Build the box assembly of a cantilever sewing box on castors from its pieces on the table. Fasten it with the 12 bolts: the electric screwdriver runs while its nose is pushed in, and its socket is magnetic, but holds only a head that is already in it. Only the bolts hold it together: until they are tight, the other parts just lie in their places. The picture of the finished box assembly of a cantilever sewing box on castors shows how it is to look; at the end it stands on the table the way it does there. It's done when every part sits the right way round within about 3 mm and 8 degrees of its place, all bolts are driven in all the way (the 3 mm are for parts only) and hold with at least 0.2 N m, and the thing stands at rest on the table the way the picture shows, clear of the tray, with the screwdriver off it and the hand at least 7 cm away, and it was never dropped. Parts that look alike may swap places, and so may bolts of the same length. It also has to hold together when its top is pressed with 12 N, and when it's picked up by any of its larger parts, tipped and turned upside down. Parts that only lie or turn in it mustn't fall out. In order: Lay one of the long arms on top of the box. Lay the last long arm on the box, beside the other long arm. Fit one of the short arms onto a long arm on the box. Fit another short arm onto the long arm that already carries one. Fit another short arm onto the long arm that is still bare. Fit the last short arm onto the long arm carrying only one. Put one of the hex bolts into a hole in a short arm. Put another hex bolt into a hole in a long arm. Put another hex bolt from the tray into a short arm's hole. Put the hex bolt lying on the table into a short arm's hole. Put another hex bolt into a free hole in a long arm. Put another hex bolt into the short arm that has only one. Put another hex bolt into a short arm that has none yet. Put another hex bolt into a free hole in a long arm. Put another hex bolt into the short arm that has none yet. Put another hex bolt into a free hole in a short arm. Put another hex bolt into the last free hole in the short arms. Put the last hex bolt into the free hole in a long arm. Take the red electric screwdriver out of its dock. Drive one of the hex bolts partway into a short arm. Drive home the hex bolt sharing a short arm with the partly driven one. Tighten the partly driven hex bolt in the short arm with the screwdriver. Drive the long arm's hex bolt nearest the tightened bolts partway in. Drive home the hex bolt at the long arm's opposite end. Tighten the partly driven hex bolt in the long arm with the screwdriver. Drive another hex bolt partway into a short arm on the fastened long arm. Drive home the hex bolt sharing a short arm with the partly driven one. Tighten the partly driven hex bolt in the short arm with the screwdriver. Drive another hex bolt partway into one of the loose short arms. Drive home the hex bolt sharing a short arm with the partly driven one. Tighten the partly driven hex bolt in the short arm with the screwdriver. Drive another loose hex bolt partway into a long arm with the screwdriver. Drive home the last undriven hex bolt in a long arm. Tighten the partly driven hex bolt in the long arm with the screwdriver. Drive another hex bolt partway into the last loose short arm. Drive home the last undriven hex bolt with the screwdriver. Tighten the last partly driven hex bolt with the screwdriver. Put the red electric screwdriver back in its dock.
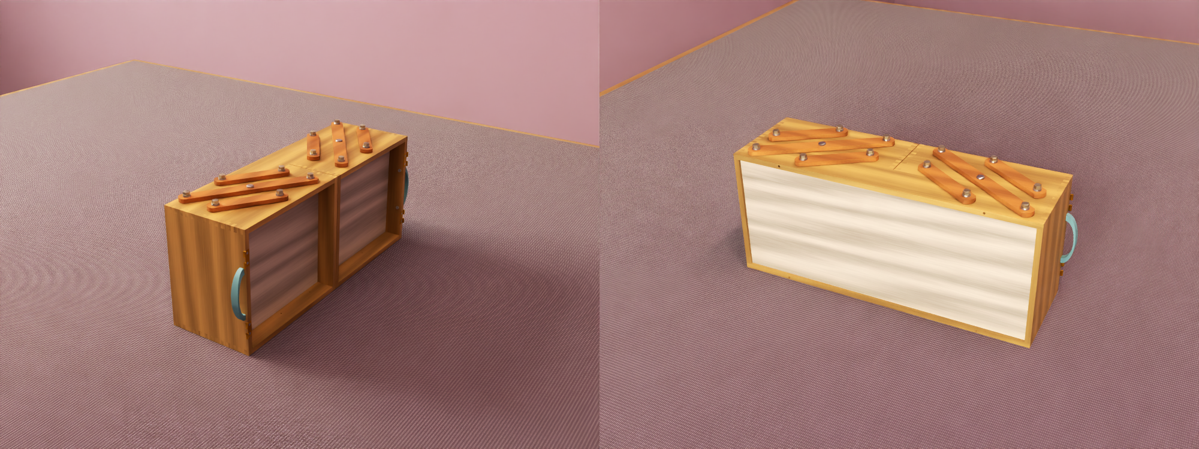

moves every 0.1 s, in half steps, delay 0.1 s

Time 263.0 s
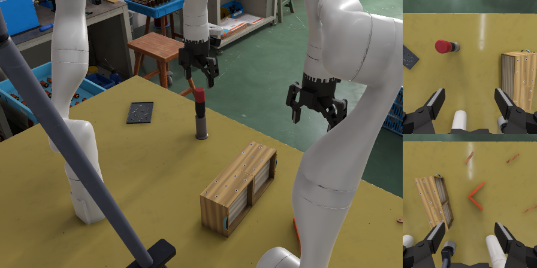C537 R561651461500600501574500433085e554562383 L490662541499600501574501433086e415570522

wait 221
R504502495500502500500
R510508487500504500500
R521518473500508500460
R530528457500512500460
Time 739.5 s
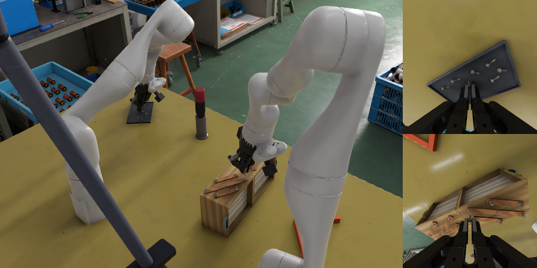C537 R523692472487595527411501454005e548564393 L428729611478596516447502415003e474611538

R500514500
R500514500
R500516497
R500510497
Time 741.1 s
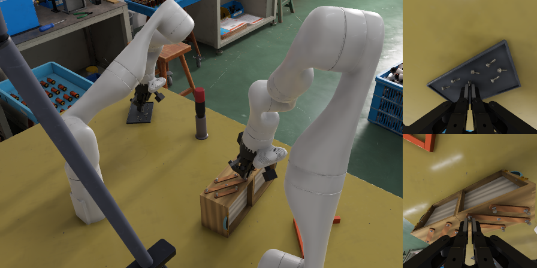C537 R523696472487595527411501454005e548565396 L428729611478596516447502415003e474611538

hold
hold
hold
hold
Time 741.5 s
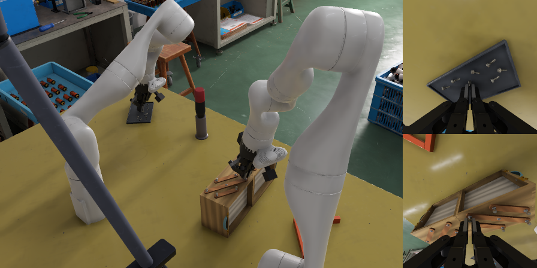C537 R523696472487595527411501454005e548565396 L428729611478596516447502415003e474611538

hold
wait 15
R500500500500500500508
hold
hold
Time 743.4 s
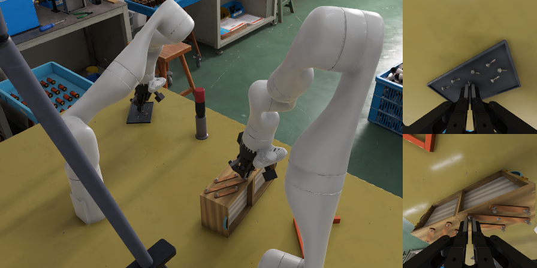C537 R523696472487595527411501454005e548565396 L428729611478596516447502415003e474611538

hold
hold
hold
hold
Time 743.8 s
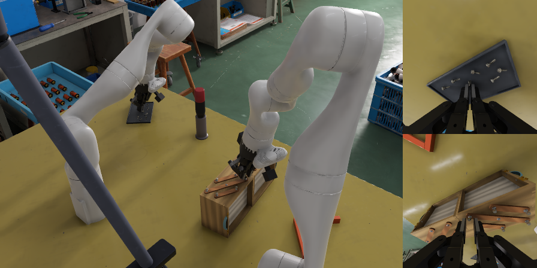C537 R523696472487595527411501454014e548565396 L428729611478596516447502415003e474611538

hold
hold
hold
hold
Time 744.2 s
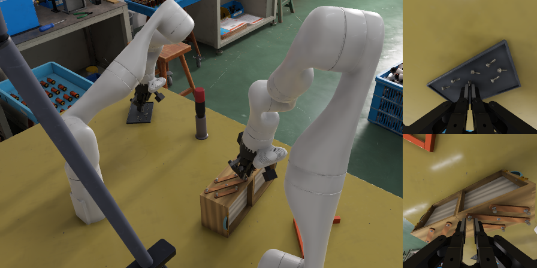C537 R523696472487595527411501454014e548565396 L428729611478596516447502415003e474611538

hold
hold
hold
hold
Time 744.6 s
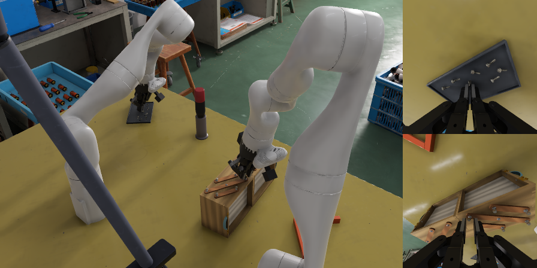C537 R523696472487595527411501454014e548565396 L428729611478596516447502415003e474611538

hold
hold
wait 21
R500498500 L500496500
R500494500 L500488500
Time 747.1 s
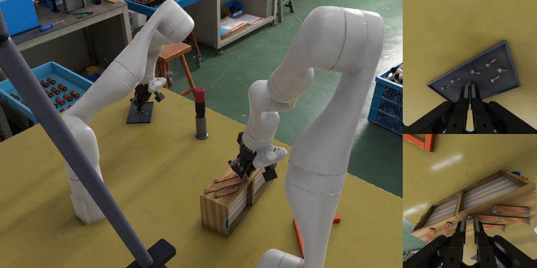C537 R523696472487595527411501454014e548565396 L428729611478596516447502415003e474611538

R496484505 L502476497498500499500
R490476513500498500500 L508468489496500495500
R479466527500492500500 L521464473492502491500
R470460543500486500500 L531464456487502487500
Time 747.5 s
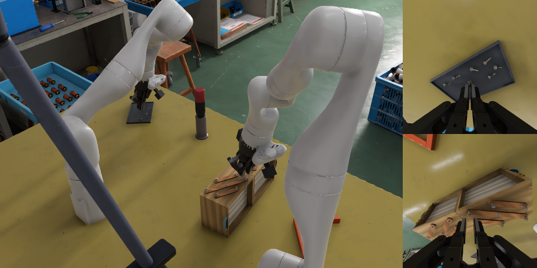C537 R522693473486595527412501453014e548564395 L429725610480597515447502415003e473608536

R461458558500482500500 L545466438483502482500
R453462568502480501506 L553470420478502476500
R446462577502478501500 L559470409475504473500
R448462581500478500500 L560468405476504472500
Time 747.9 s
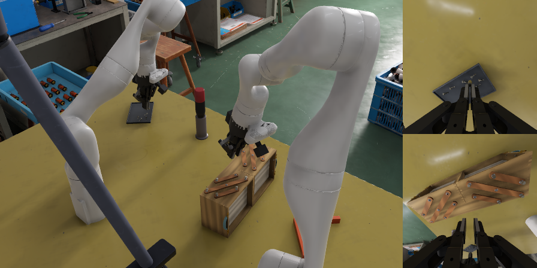C537 R514685484483595526418501443016e548566400 L438718597492600504446499416003e468598531

R448466581500476500500 L560468408476504472500e467458480
R449472577500478503500 L555468411476504472500
R457484563500482503500 L556472414475504473500
R468496546500488500500 L557472418478504473500
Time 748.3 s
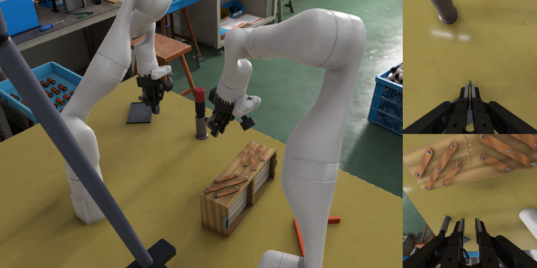C537 R503678501478595523428501430020e548573414 L450711578511599488443497418003e461588526

R481510528500494500500 L560476415476504472500
R488514516 L560474412476502472500
R497510508 L560474408475502471500e480486497
L561472411476504469500
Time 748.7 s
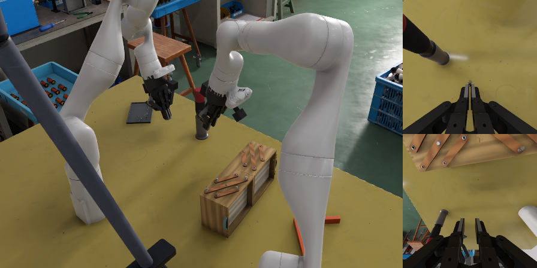C537 R499678508477595521432500426020e547577422 L462706560529591472440495420003e455583524

L560472412479504469500
L557472418480502470500
R502500501 L556468420479502471500
L553466420479502471500e494500505
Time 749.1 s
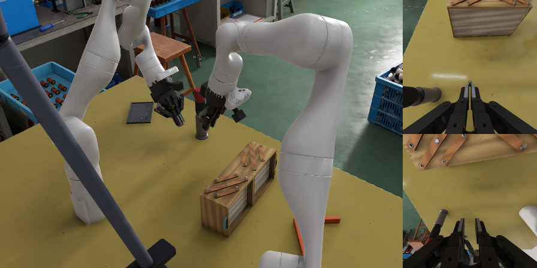C537 R498679508477595522433500426020e547577422 L475700542547578458437496423003e451580524

L554466416479502471500
L557470412480502470500
L553474417480502470500
L546478430482500474500
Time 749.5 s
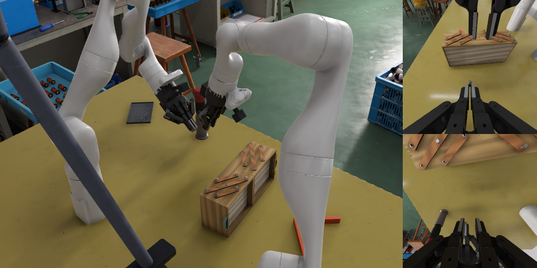C537 R498679508477595522432500426020e547578422 L486693524560560447435498424003e450580524

L534482448486500479500
L524488465490500487500
L512494484495500494500
hold
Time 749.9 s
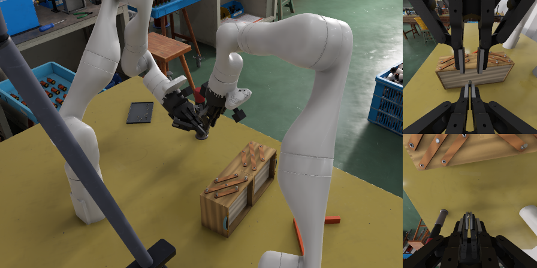C537 R498679508477595522432500426020e547578422 L494689513567545441434501425003e451582527

hold
hold
L500500500
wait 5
R500502500
R499504502500500500493
R498510503
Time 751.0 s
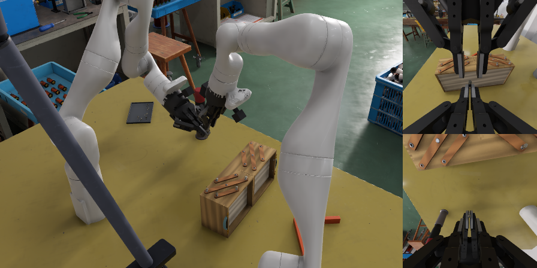C537 R498679508477595522432500426020e547578422 L495689512568544441434501425003e451583527

R496514505
R496516505
R496514505
R498512503
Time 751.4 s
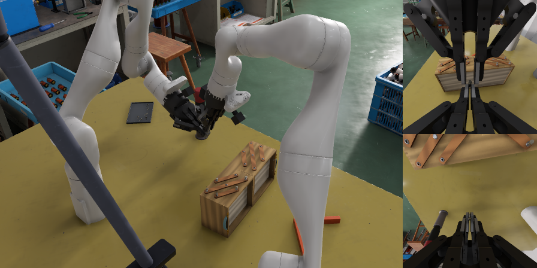C537 R498682509477595522433500426013e547579424 L495689512568544441434501425003e451583527

R498508503
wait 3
R500500500
hold
hold
